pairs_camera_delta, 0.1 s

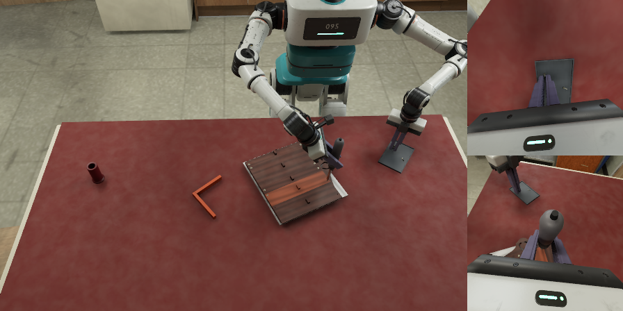R 364 18 1338, 66 45 60, 1 80 -60, 31. L 652 -36 1551, -1 65 76, 85 41 -34, 6. Base. Camera 1235, -2 -61 -79

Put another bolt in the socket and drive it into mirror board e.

R: position x=+0 y=+0 z=+1 grip=-31 | L: position x=+0 y=+2 z=+2 rotation rx=-0.1 ry=+0.0 rz=+0.0 grip=+2 | base forward=+0 left=+0 turn_left=+0.0
